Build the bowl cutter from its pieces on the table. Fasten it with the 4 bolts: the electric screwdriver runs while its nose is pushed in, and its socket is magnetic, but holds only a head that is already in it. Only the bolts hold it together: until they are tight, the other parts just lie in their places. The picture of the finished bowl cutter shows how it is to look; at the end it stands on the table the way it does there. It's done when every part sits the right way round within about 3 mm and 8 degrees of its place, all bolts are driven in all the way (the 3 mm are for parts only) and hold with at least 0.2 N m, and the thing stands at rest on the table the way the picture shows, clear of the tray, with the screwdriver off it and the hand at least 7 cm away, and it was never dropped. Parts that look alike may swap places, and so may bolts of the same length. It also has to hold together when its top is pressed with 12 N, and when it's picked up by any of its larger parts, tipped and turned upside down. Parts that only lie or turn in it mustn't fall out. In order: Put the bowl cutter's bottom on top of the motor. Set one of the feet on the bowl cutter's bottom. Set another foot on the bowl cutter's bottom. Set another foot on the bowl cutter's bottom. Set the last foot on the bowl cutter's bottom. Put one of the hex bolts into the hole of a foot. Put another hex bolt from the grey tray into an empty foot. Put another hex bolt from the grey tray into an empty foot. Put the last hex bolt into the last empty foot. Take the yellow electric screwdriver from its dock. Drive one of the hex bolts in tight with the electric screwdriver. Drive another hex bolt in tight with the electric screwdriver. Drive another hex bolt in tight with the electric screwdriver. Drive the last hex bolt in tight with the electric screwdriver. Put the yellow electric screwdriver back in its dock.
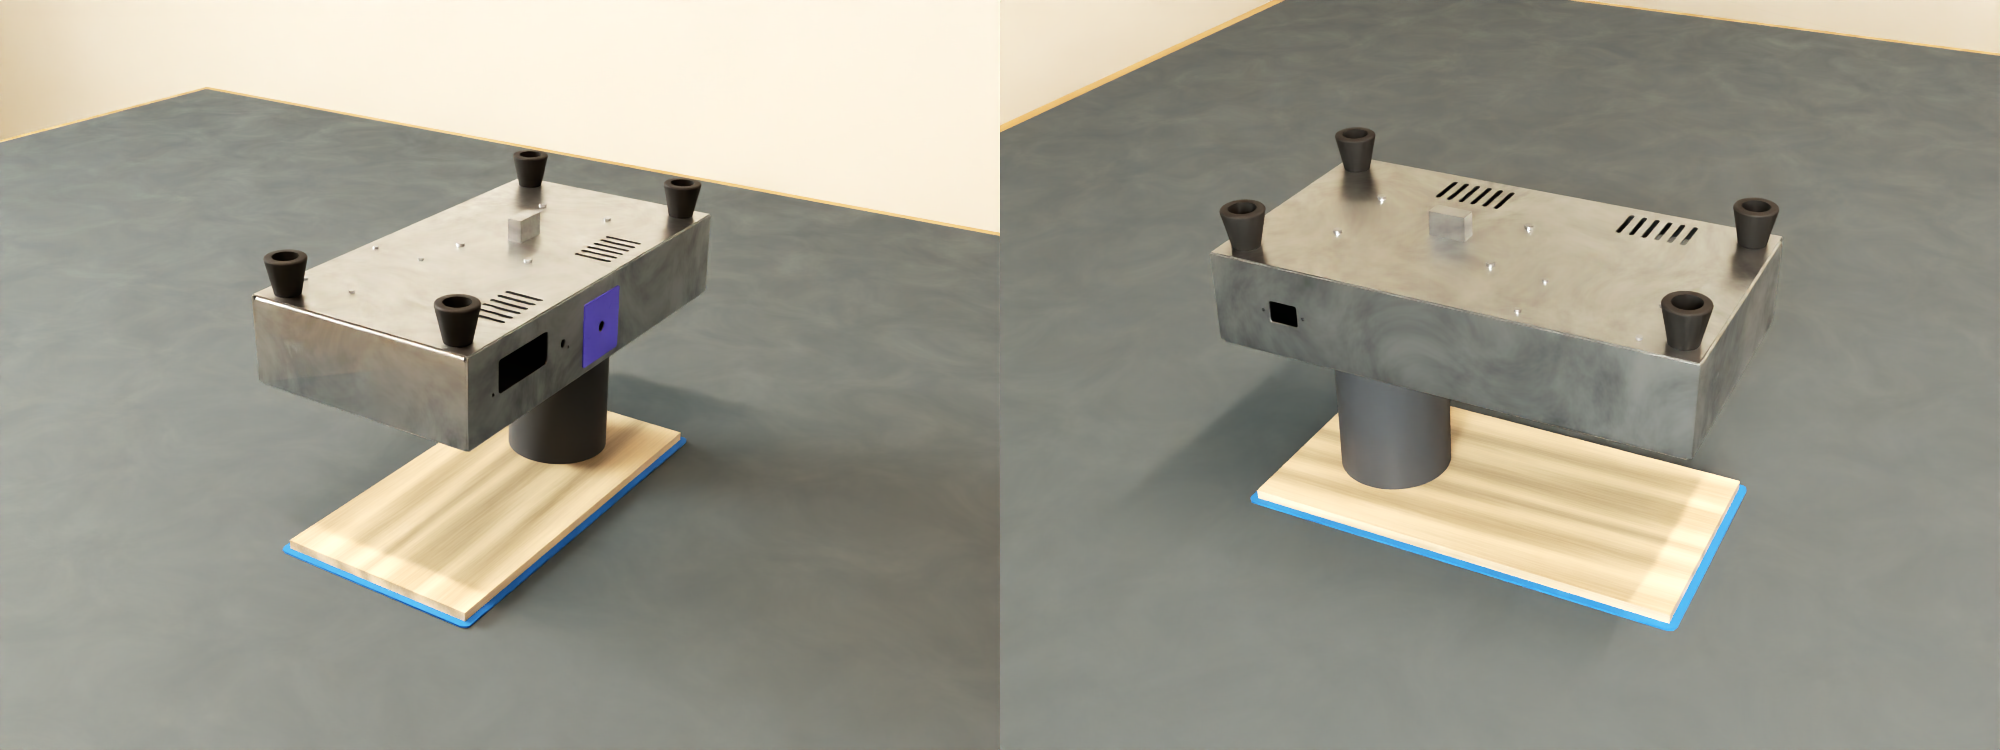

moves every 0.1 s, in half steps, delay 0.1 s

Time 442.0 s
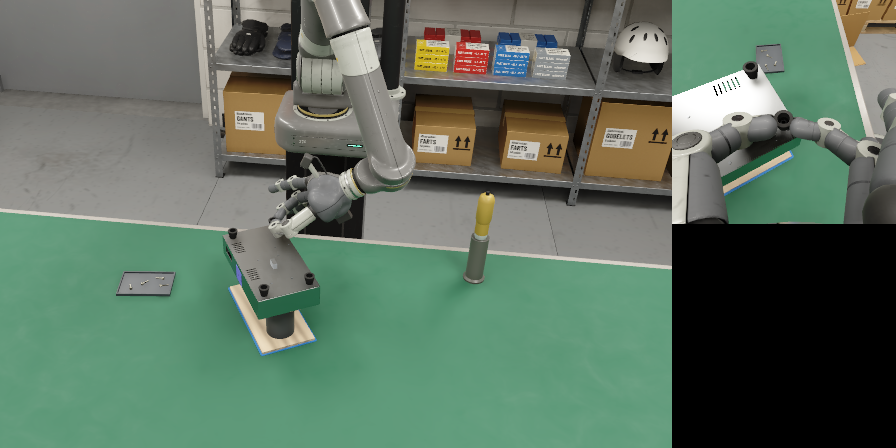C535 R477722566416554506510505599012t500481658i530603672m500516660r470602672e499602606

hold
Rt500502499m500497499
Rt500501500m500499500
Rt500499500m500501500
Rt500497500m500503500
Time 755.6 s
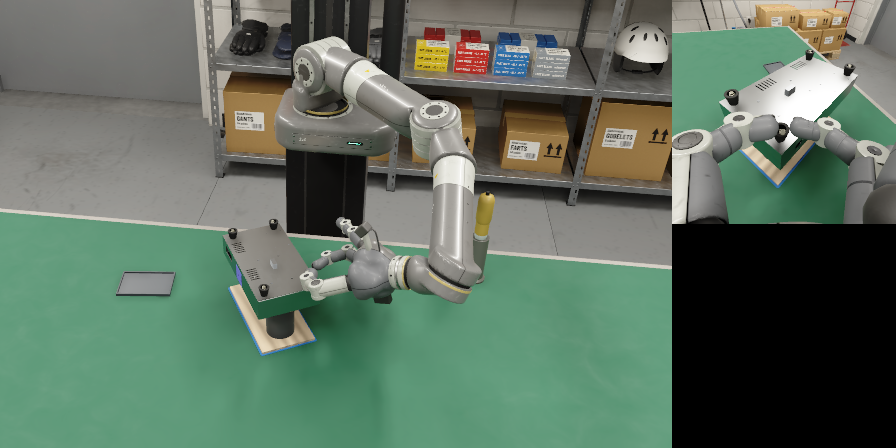C535 R497718521415531542544500590010t500482658i530625657m500516660r470623659e559678591

R503478499496500491500t500505497m500492496r500493505
R503478499491498480500t500500501i500502498m500502502r500505496
R500484500486490470500
R499490502484480462500m500505503
R502492504488468464500r500502498
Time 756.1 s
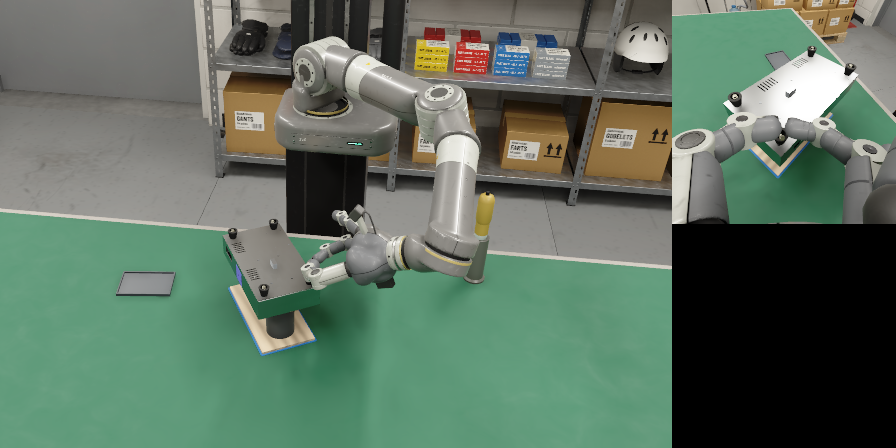C535 R497714521419545537541499591005t500485657i530622659m500512659r470623659e562667594

R501494506492460469500r500502498
R501496506494454472500
R500494504496452473500r500503497
R501494506497452475500
R500496504499452476500
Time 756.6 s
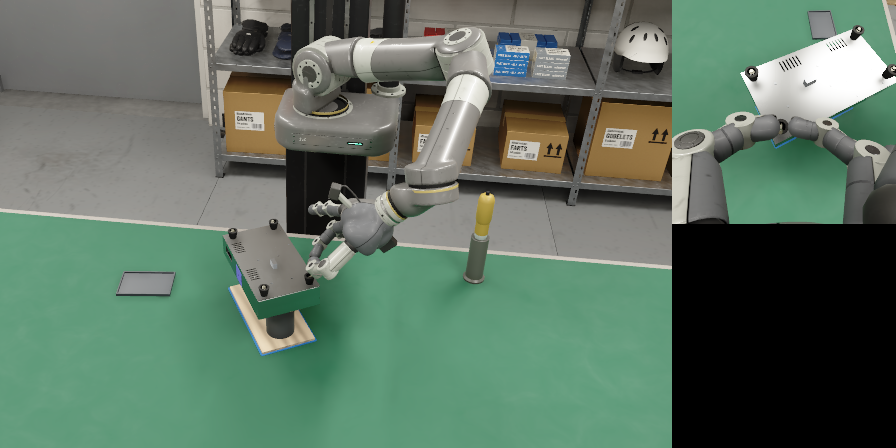C535 R498713521429570505505498600008t500484658i530624657m500514660r470622659e572643612

R500496504502452475500
R498496503506452475500r500504496
R498496503508452477500
R497496501508452479500
R497496501510452480500
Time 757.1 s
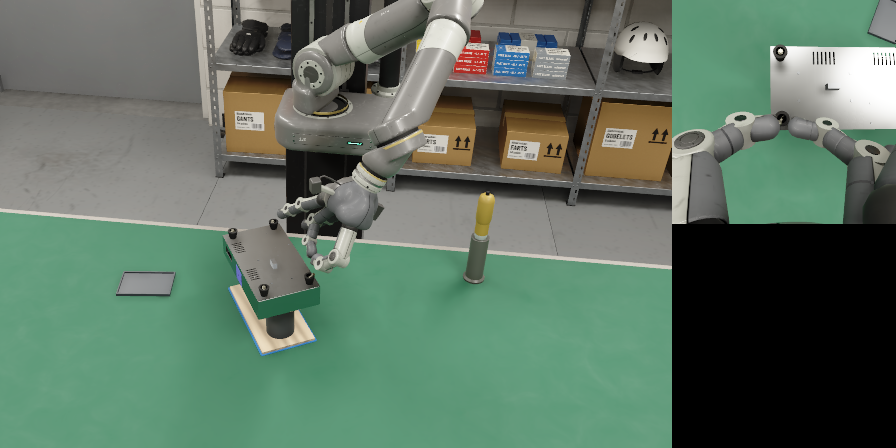C535 R498712522451585480460499592008t500484658i530624657m500514660r470622659e562617623

R497496501513452480500
R496496500515452481500
R496494500515452484500
R498494499517452485500
R499494497517452487500
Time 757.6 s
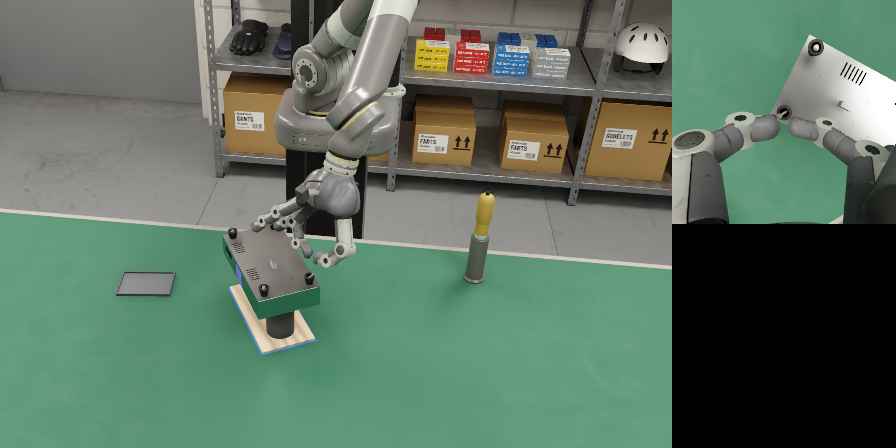C535 R499711523477594474423498564008t500484658i530624657m500514660r470622659e537598623

R498496496519452488500
R499498497519452488500
R498498499520452491500
R498498499519452496500
R501500498518452497500
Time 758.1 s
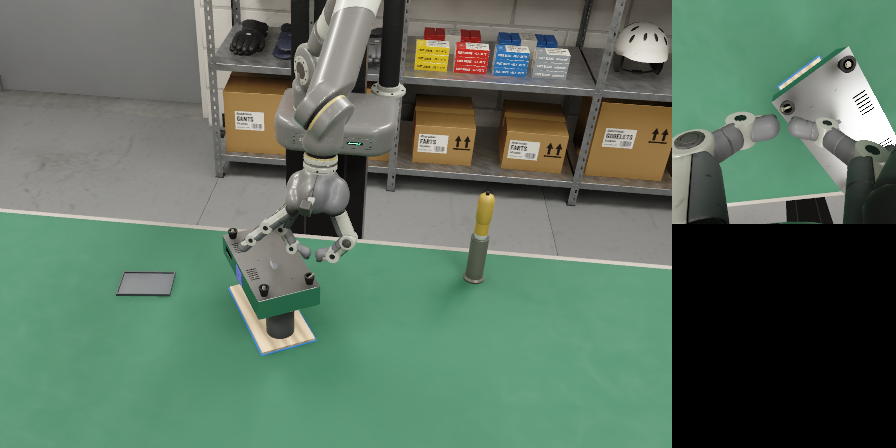C535 R499710523496599486402499522008t500484658i530624657m500514660r470622659e521596617

R502500497520452498500
R500498496521450501500
R499498497519450503500
R501498498517452504500
R502500497516452505500
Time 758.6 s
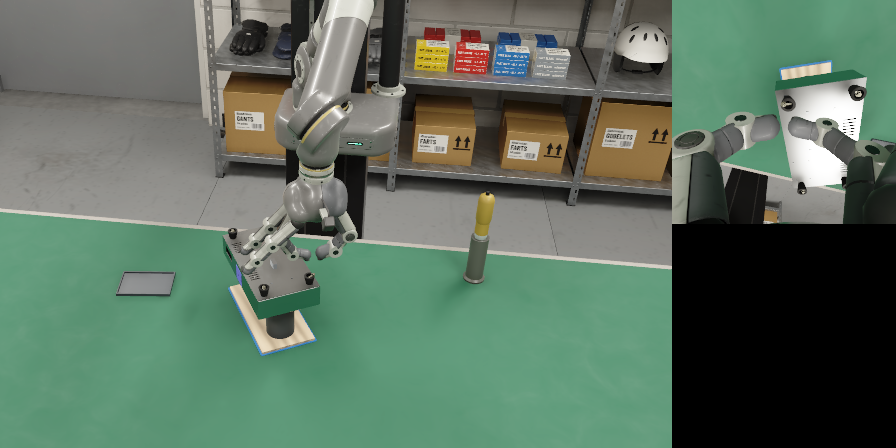C535 R499710523498600503403499474008t500484658i530624657m500514660r470622659e516601608

R504500498516450508500
R504500498515450510500
R506498499514450511500
R504500498512450510500
R506500499511450512500
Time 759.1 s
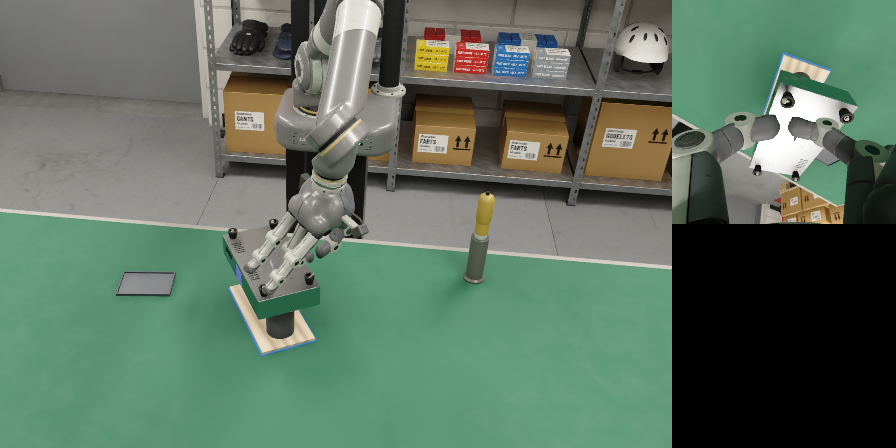C535 R498709523486598514427499432008t500484658i530624657m500514660r470622659e518605603

R503500499510450514500
R506502502508450514500
R504504500506452516500
R503502499506462520500
R504506500507472523500
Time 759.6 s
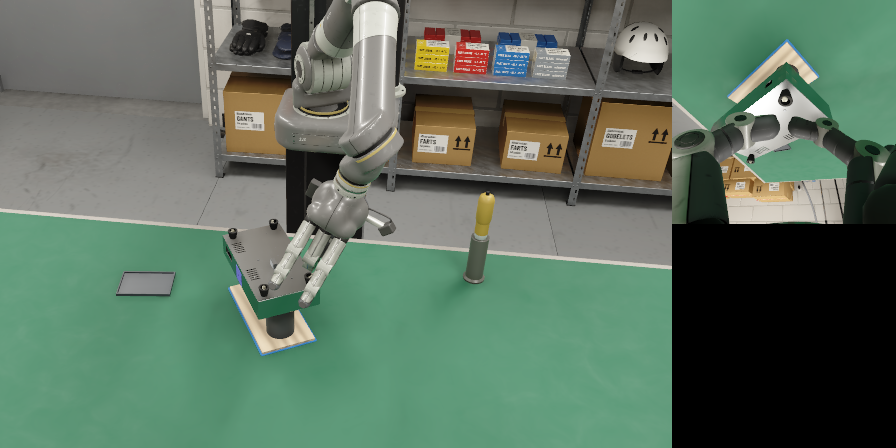C535 R499709523467594511467500406008t500484658i530624657m500514660r470622659e522606604

R506520499505486518500
R504530498502496511500
R499528497
R499520502
R499508502
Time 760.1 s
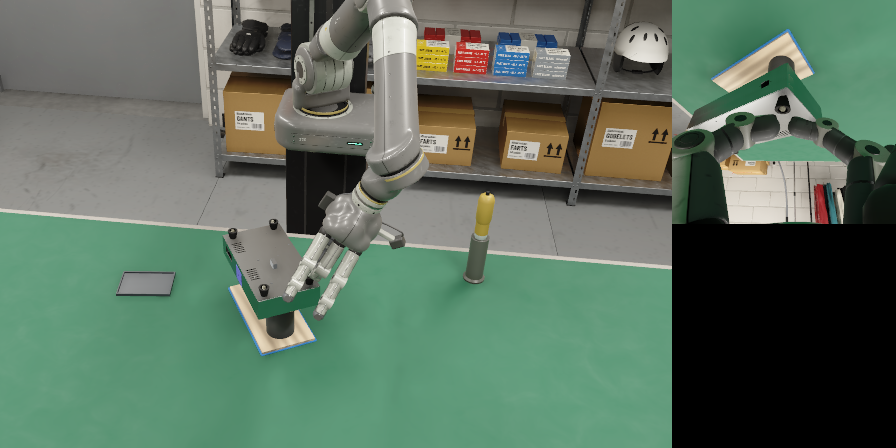C535 R499714522453588510480500402008t500484658i530624657m500514660r470622659e528610602

hold
hold
R500500500
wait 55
R500502500501500506500
R499506502501500513500
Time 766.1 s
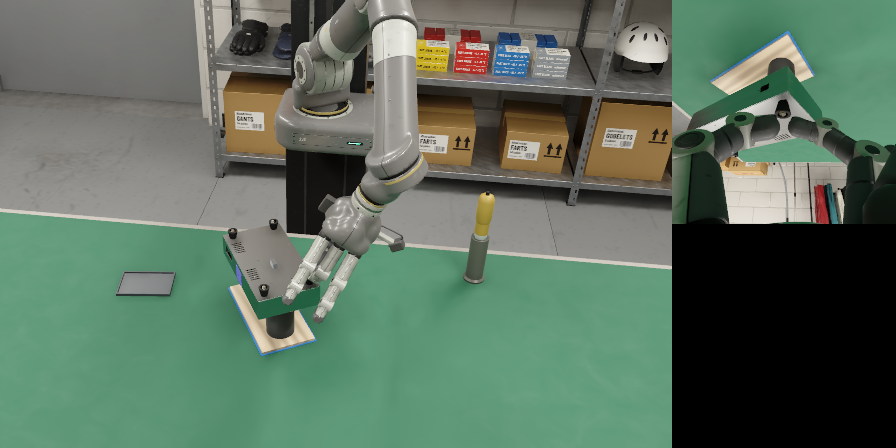C535 R499716522453588509480500402008t500484658i530624657m500514660r470622659e528610602

R499512502505500522500
R497512501507500523500
R496512500503500514500
R494508501
R493504503
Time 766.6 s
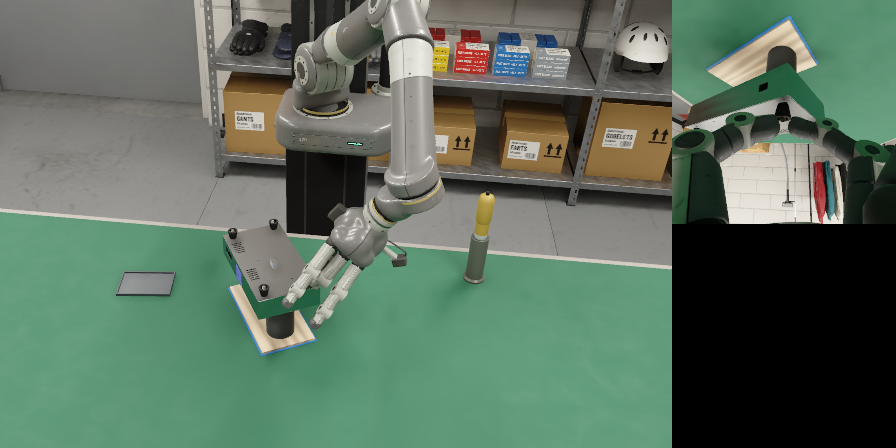C535 R498718522441580512480500402008t500484658i530624657m500514660r470622659e535616599

hold
R500502500
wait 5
Rt500503500m500496500r500503497
Rt500505500m500495500
Rm500495500
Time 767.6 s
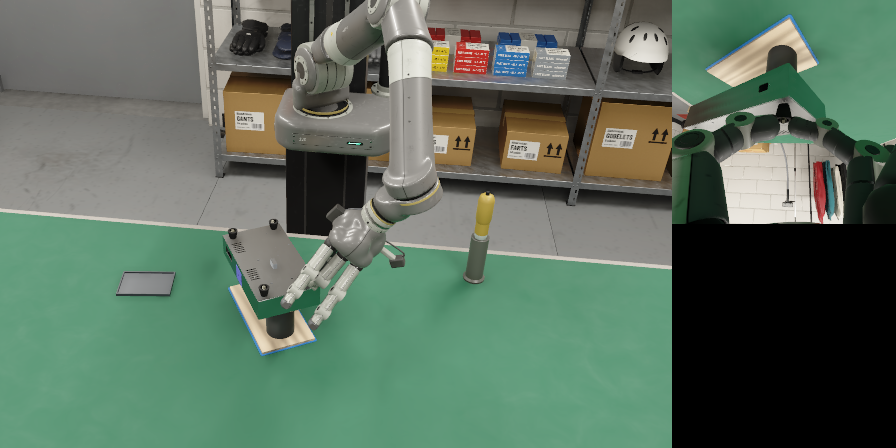C535 R498719523441580512480500402007t500484658i530624657m500514660r470622659e535617599

Rt500505500m500495500r500503497
Rt500504500
Rt500500499i500498502m500498498r500502498
Ri500496504r500501499
Ri500495504r500501499
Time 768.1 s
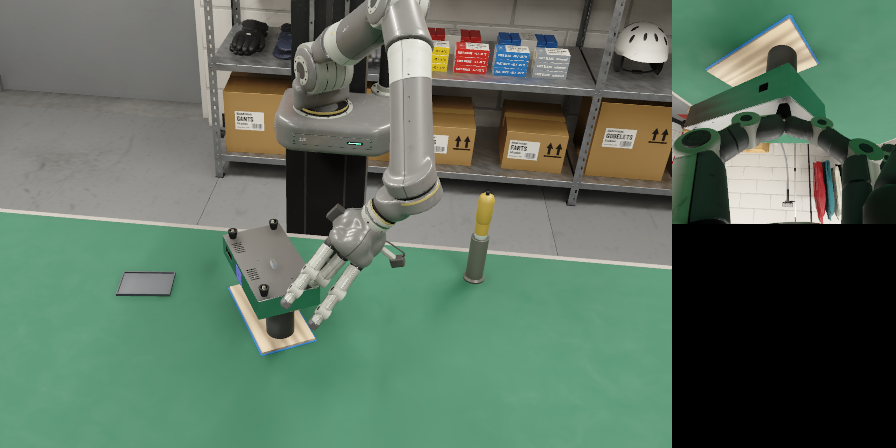C535 R498719523441580512480500402000t500488659i530624657m500510661r470621661e535616599

Rt500501499m500497499r500501499
hold
Ri500498501
hold
Ri500499501
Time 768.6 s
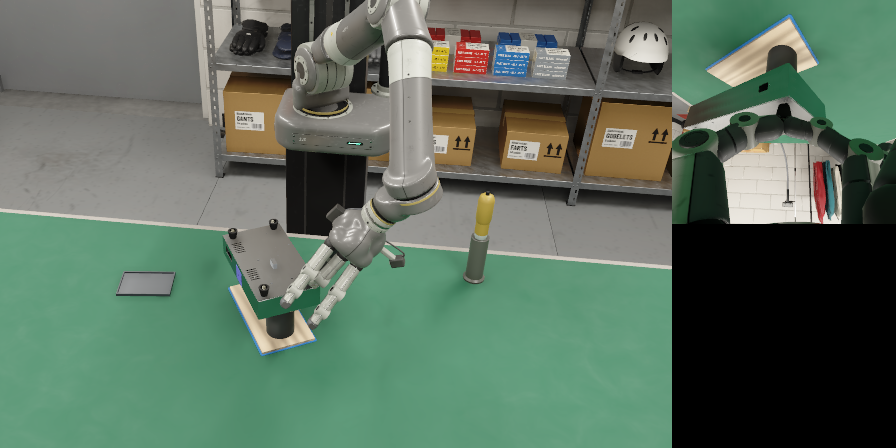C535 R498719523441580512480500402000t500487658i530619662m500509660r470618663e535617599

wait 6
R500498500
R500496500
R503492499
R503490499
R500490500
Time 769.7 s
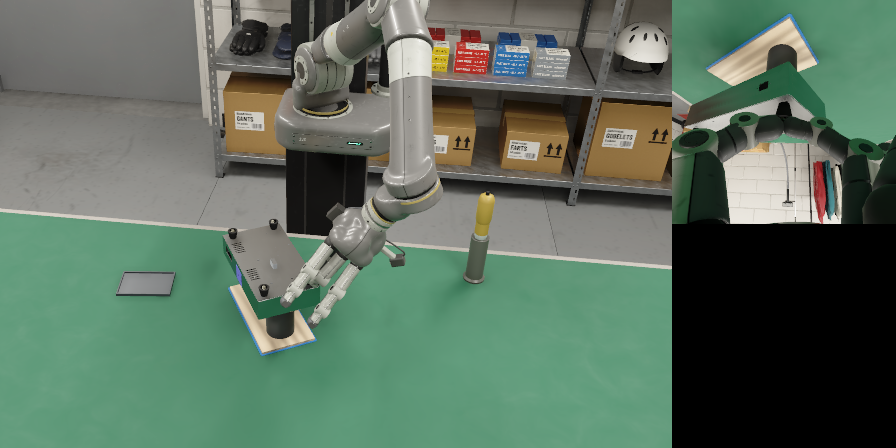C535 R498718523441580512480500402000t500487658i530618662m500509660r470618663e535616600

R499490502
R500492500
R500496500
R500498500
hold
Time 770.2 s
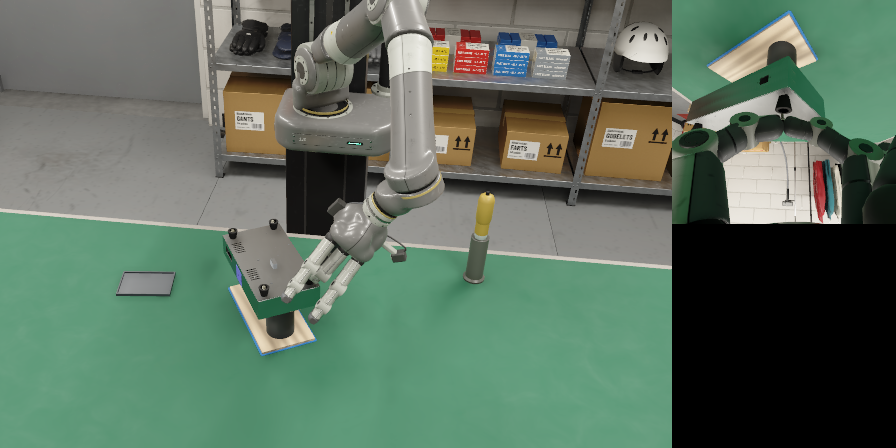C535 R498716522441580512480500402000t500487658i530618662m500509660r470618663e535615600

hold
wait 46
R499500502499500497500
R497498501498500492500
R494498501496500481500
R494498501494500472500
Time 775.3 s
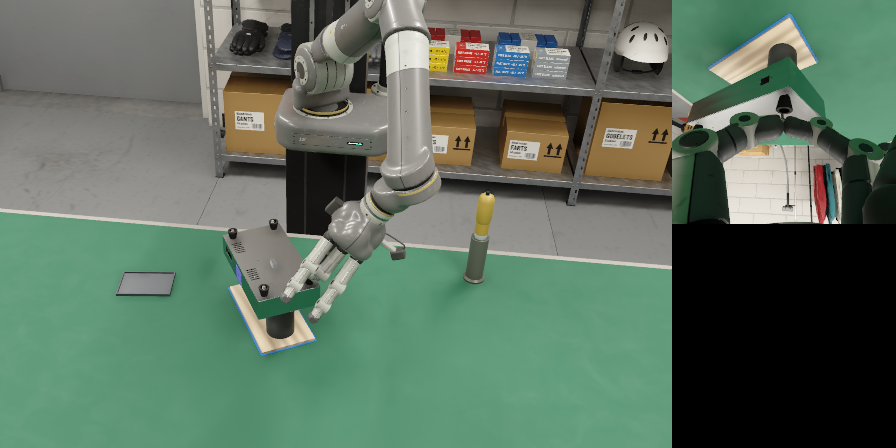C535 R498716523444582511480500402000t500487658i530618662m500509660r470618663e533614601

R494498501492500469500
R496496500492500469500
R493496500492500469500
R492498502492500469500
R493498503493502470500
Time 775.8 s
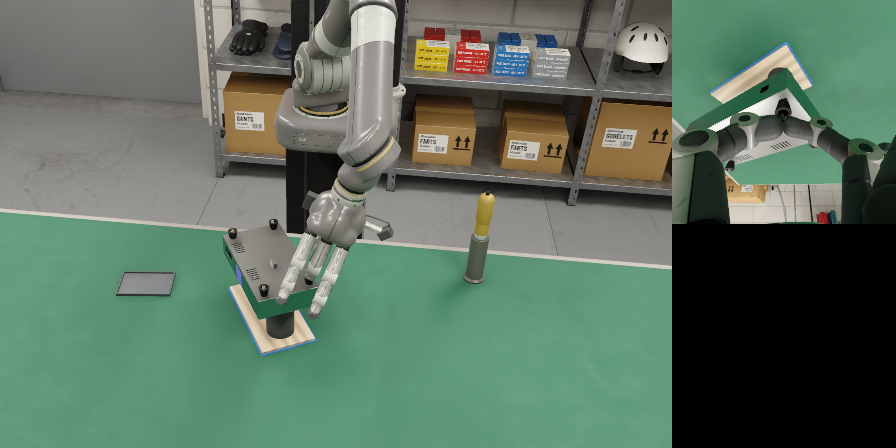C535 R497716523470595505480498402000t500487658i530618662m500509660r470618663e520605605

R494498501493502470500
R494500501492500469500
R493498500490500470500
R493498500491500473500
R494500501493500477500
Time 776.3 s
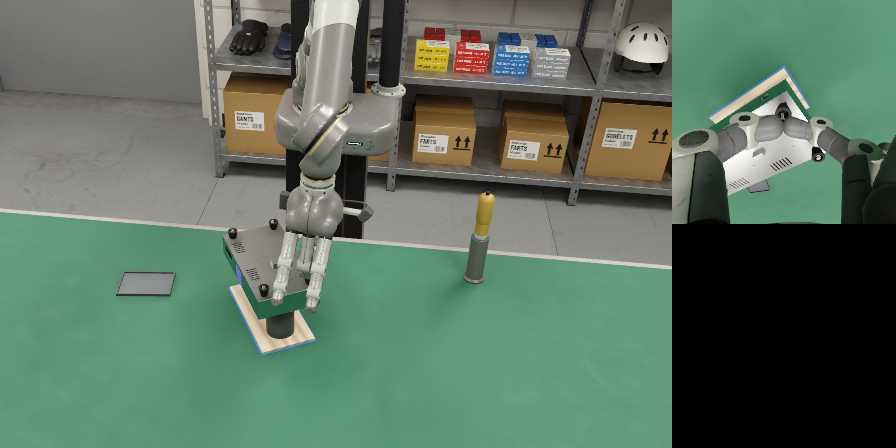C535 R496716523497600497479497402000t500487658i530618662m500509660r470618663e507599609

R496502502497500482500
R497500501498500489500
hold
R500500500499502497500
hold
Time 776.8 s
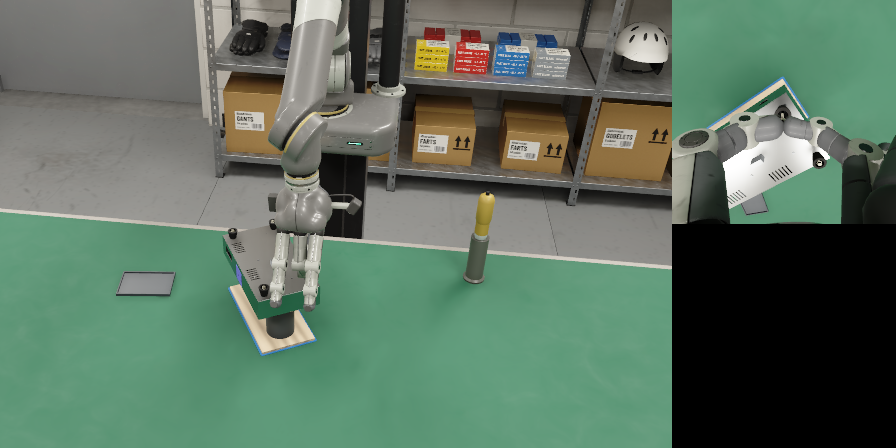C535 R496716523508600495478496402000t500487658i530618662m500509660r470618663e501598610

hold
hold
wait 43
R500502500
R498506499
R497508501
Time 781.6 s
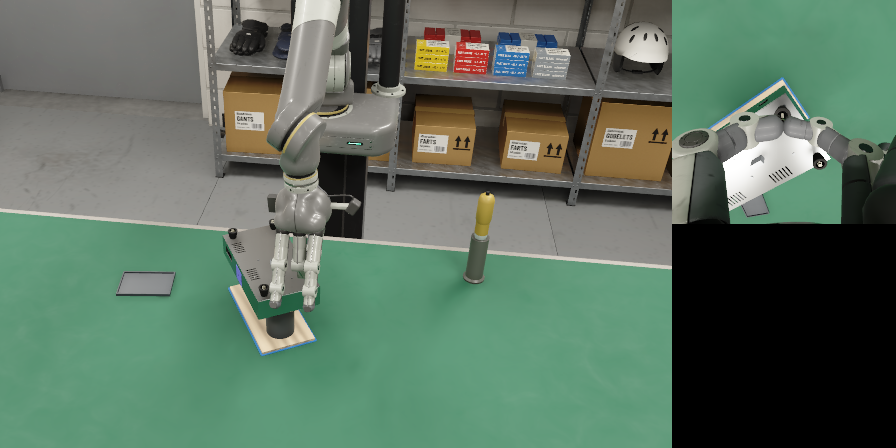C535 R495717523509599495478497403000t500487658i530618662m500509660r470618663e500598610

hold
R500502500
hold
hold
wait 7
R499504502
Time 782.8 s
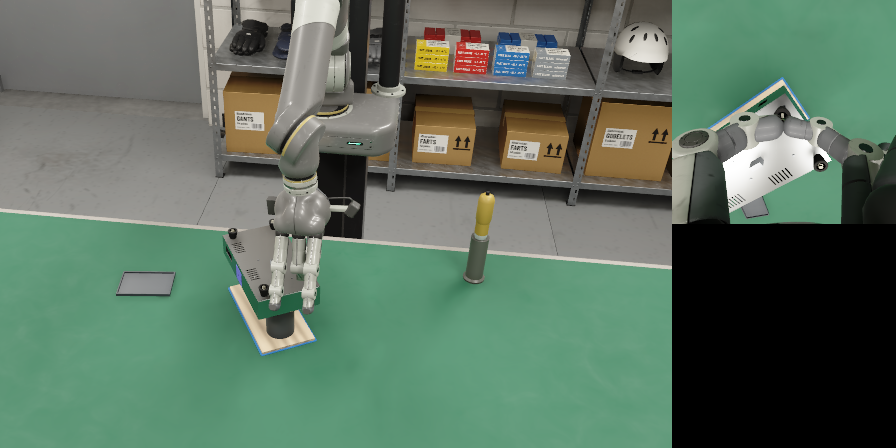C535 R495718523509599495478497403000t500487658i530618662m500509660r470618663e500598609

R499506502
R498506499
hold
R500502500
hold
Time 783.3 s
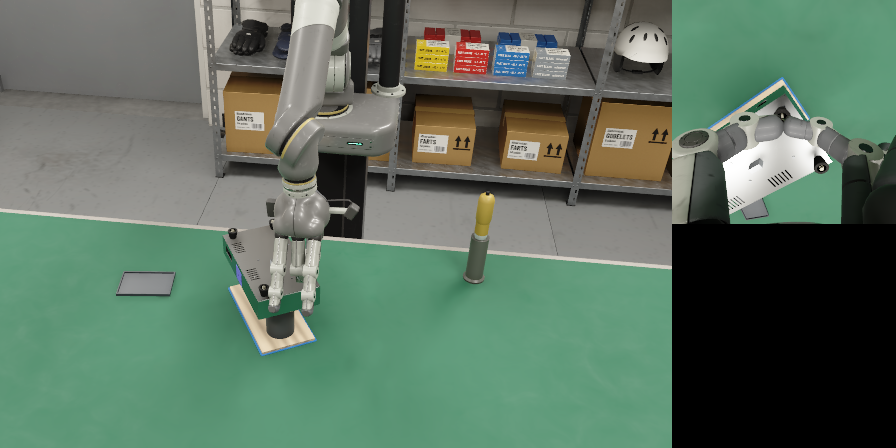C535 R495719523509599495478497403000t500487658i530618662m500509660r470618663e500598609

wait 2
Rm500498499
Rt500501500m500499500r500501499
Rt500499500m500501500r500501500
Rt500498500i500502498m500504500r500503498
Ri500504497r500506495
Ri500505496r500506495
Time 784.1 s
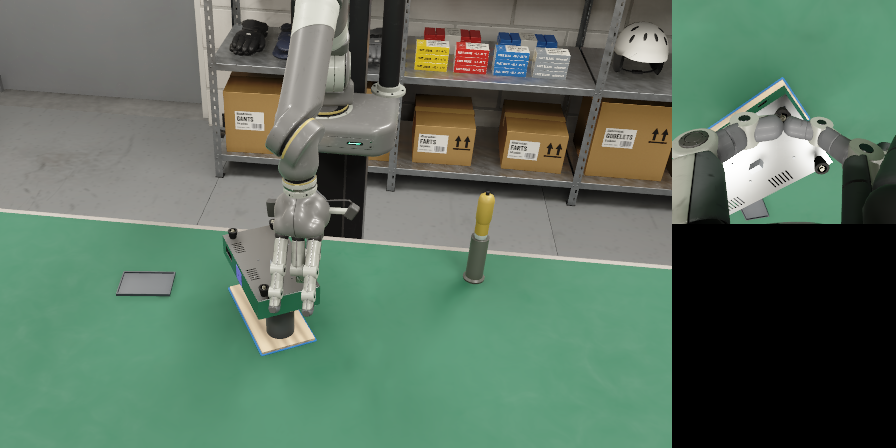C535 R495719523509599495478497403000t500487658i530618662m500510660r470618663e500598609

Ri500505496r500504496
R500498500
R500496500r500502498
R500494500t500496500m500503500r500505496
R500494500r500505496
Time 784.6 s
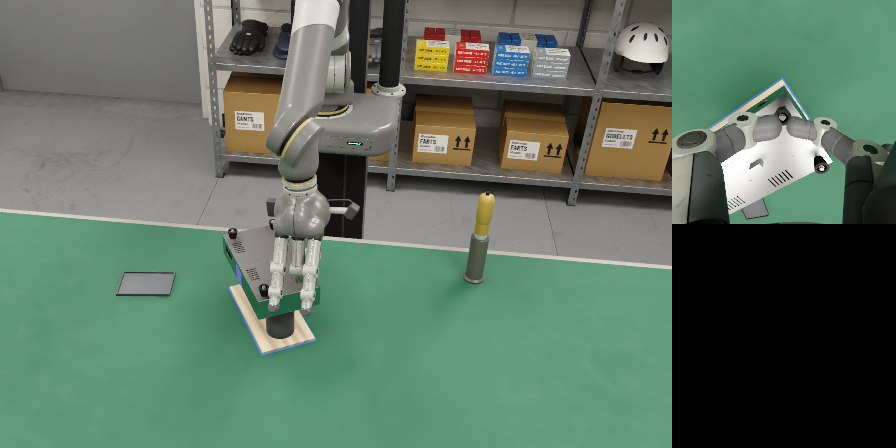C535 R495718523509599495478497403004t500486658i530624658m500513660r470620661e500598609

R500492500
R500490500
R500490500
hold
hold
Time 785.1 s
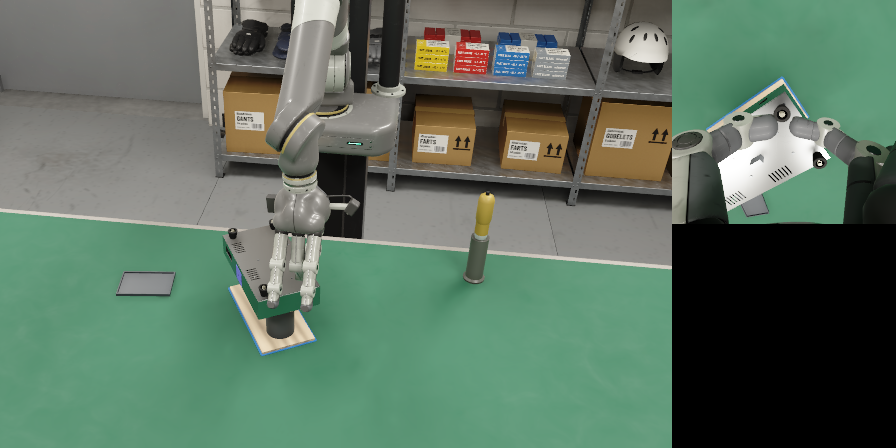C535 R495716523509599494478497403011t500482658i530624657m500516661r470623658e500598610

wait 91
R500498500
R500492500
R499482502
R499466502
R500458500
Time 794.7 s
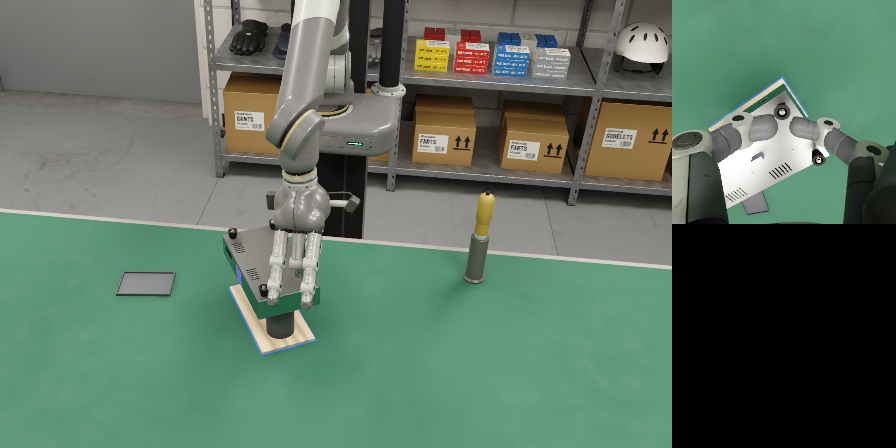C535 R495714523509599495478497403011t500482658i530624657m500516661r470623658e500597611

R500468500r500502498
R500480500
hold
R500498500
hold
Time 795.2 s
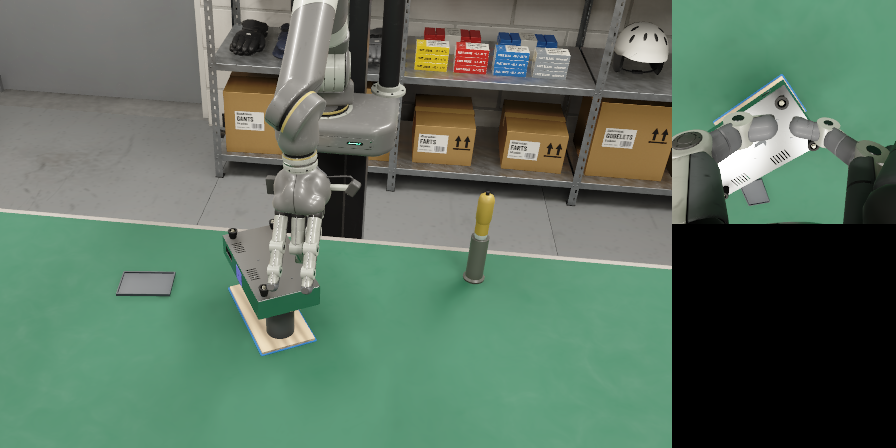C535 R495707523509599494478496403011t500482658i530624657m500516661r470623659e500595614

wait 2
Rt500499501m500502501r500502498
Rt500488511i500494505m500512510r500496503
Rt500465521i500483513m500537520r500485511
Rt500442519i500474517m500559517r500476515
Rt500438508i500473515m500556508r500480511
Rt500458500i500481510r500490505
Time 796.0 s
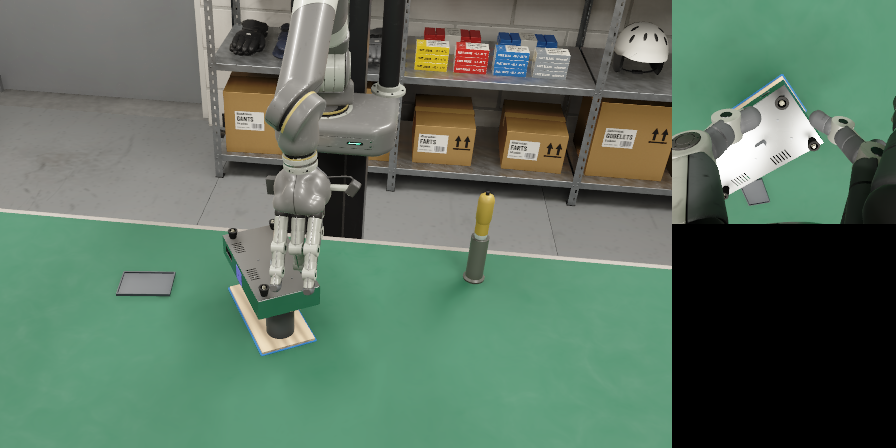C535 R495707523509599495478497403073t500453677i530610668m500549680r470605672e500595614

Rt500478496m500517497
Rt500490497i500496502m500510498r500496501
hold
Rm500504499
Rr500499500
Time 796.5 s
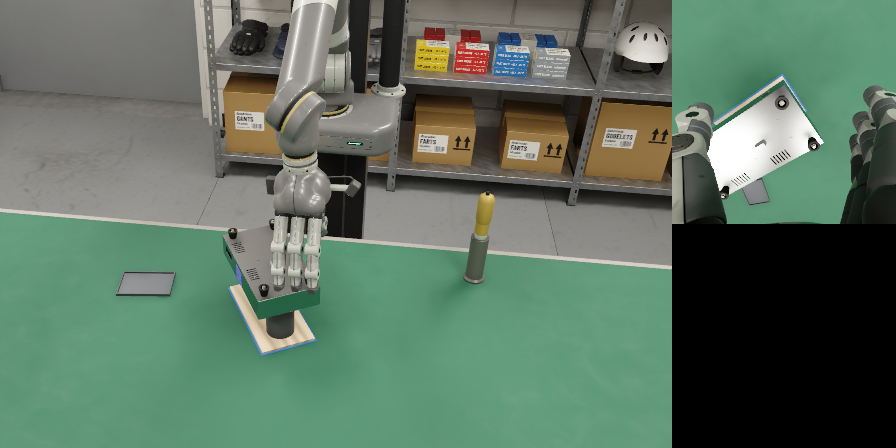C535 R495707523509599495478497403152t500409677i530591678m500590678r470592678e500595614

hold
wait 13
Rt500502500i500498500m500498500r500498500
R505498503500496500500t500510500i500490500m500490500r500490500
R514496509500492500500t500512500i500489500m500488500r500489500
R528494515499488502500t500511499i500489499m500489499r500490499
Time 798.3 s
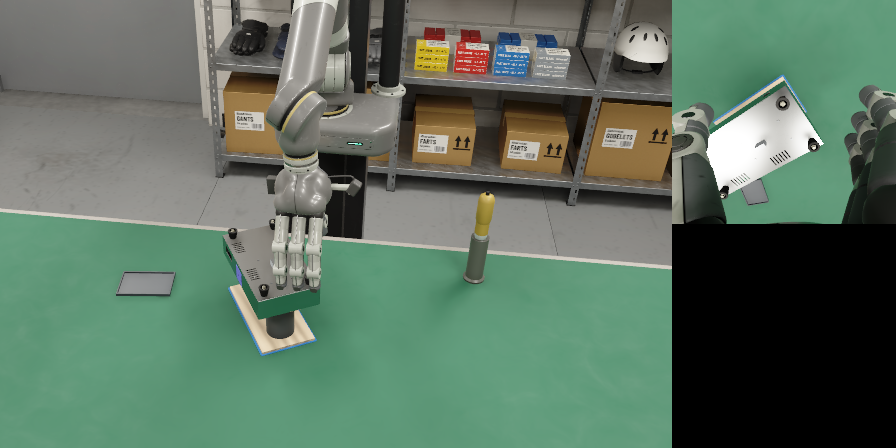C535 R496707524509599495480497402147t500413677i530584679m500584679r470584679e500595614

R543492525499480502500t500508499i500490499m500489499r500490499
R562486537499472502500t500507500i500489500m500489500r500489500
R578484545498464503500t500506500i500488500m500488500r500488500
R587482550498460503500t500507500i500488500m500487500r500488500
R588480551499460502500t500507500i500488500m500488500r500489500
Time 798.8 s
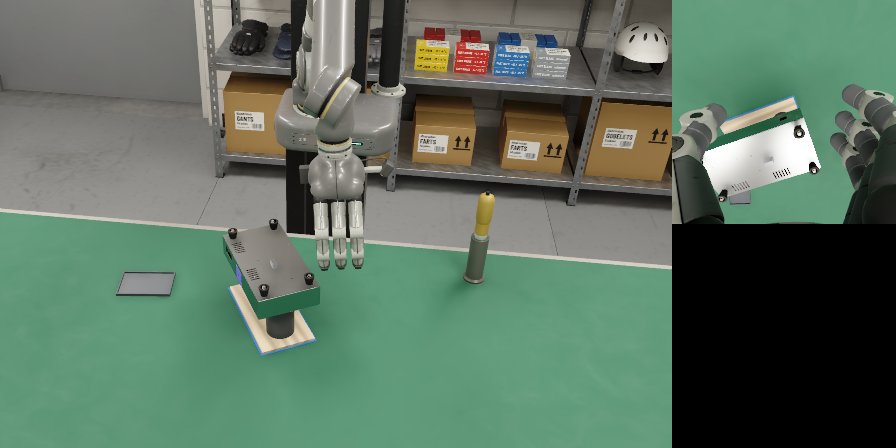C535 R512704533508600495506495400117t500425676i530566678m500566678r470567678e503590621

R587480550499460502500t500508500i500488500m500488500r500488500
R587480550501460503500t500509499i500488500m500487500r500488500
R589480550500460504500t500510500i500488500m500488500r500488500
R589482550499460502500t500510500i500488500m500488500r500488500
R588482551499460502500t500511500i500488500m500490500r500488500
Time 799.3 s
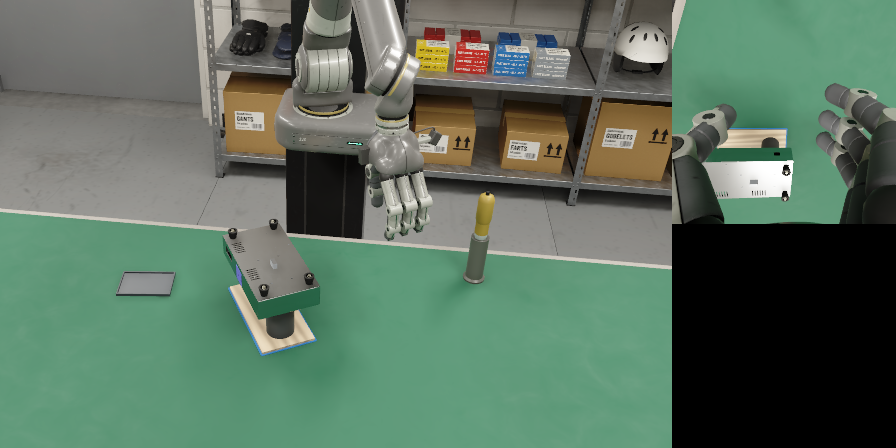C535 R536698546506600496543494410087t500437676i530549678m500547678r470549678e508586632

R588482551499460502500t500511500i500495500m500495500r500495500
R588482551499460502500t500511500i500495500m500496500r500495500
R588482551499462502500t500511500r500497500
R587484550499460502500t500512500
R587484550499460502500t500504500i500497500m500497500r500497500
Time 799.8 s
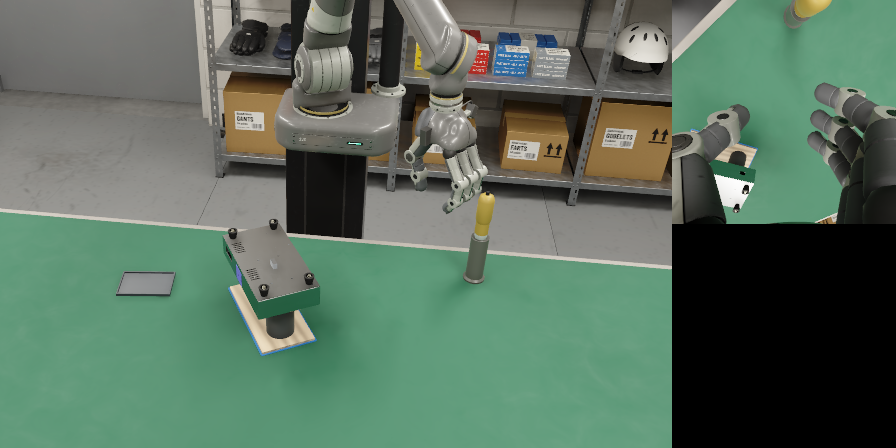C535 R560693560506600497574494433065t500452676i530539678m500539678r470540678e511584639

R583486548499466502500t500512498i500492499m500492499r500492499
R577490547499474502500t500520495i500488498m500488498r500488498
R564498538499484502500t500502500i500502500m500502500r500501500
R548506528500494500500t500497501
R529514518t500492502
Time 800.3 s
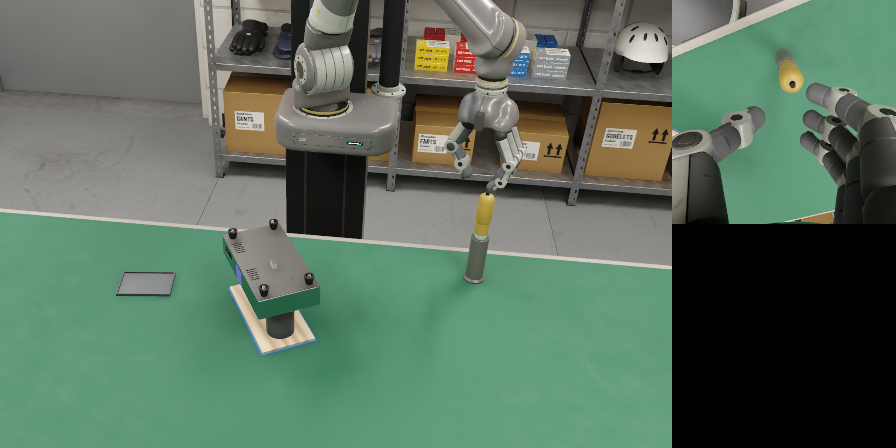C535 R581691571504600497589495454044t500466674i530533677m500533677r470533677e516584640

R512516508
R502512501
hold
hold
hold
hold
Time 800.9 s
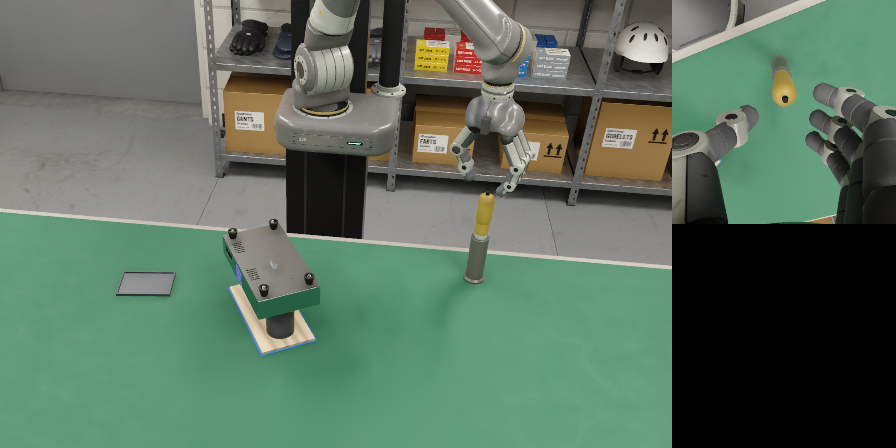C535 R584694573505600497588495454055t500460676i530538678m500538678r470538678e518585639

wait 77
R500502500
R500510500
R500522500501500498500
R500538500
R498552499
R500562500
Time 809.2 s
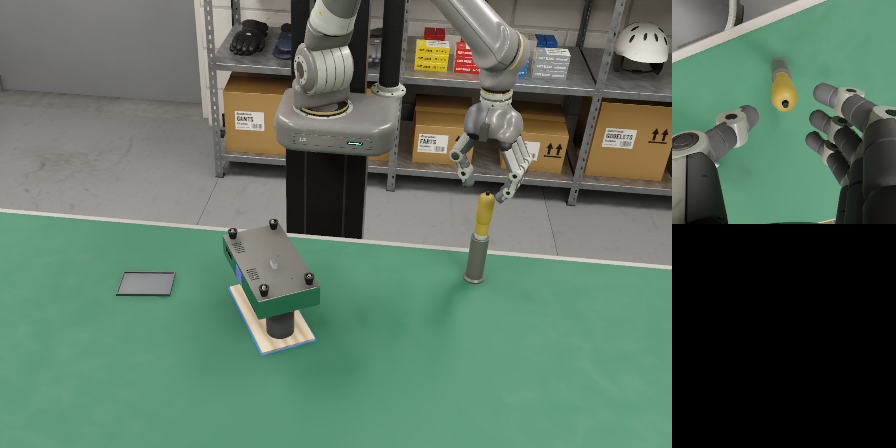C535 R584699573505600498588494454055t500460676i530538678m500538678r470538678e519586637

R500566500501500498500
R499568502
R501566503
R501556503
R501548503e521512485
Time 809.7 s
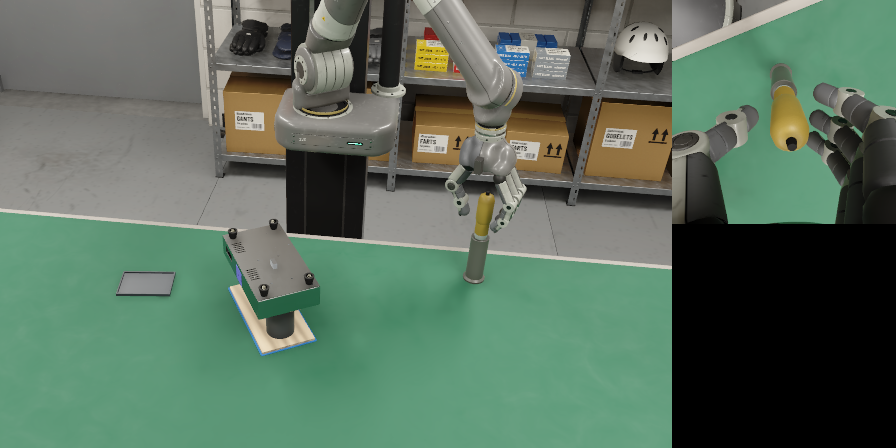C535 R584717573506600498588494454055t500460676i530538678m500539678r470538678e523590629

R499538502
R500528500
R498516499
R498508499
hold
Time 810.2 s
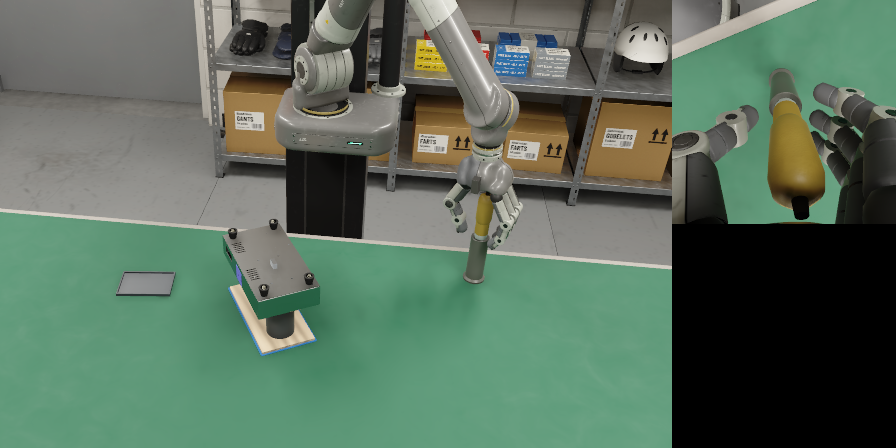C535 R584727573506600498588494454055t500460676i530538678m500539678r470538678e527593626

hold
Rt500502500i500498500m500498500r500498500
Rt500505500i500495500m500495500r500495500
hold
Rt500501500i500499500m500499500r500499500
Rt500508498i500496499m500496499r500496499
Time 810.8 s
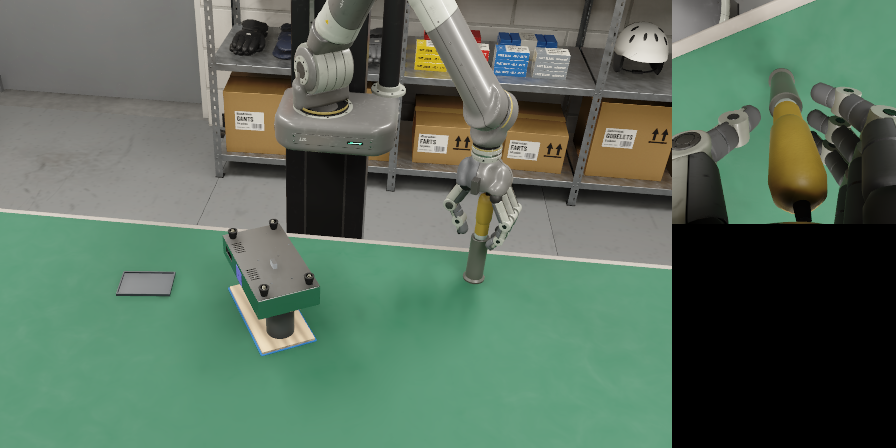C535 R584727573506600498588494454049t500463676i530535678m500535678r470534678e527593625

Rt500514497i500493499m500493499r500493499
Rt500516496i500492498m500492498r500492498
Rt500518495i500489498m500490498r500489498
Rt500517495i500489498m500489498r500489498
Rt500491504i500502502m500502502r500503502
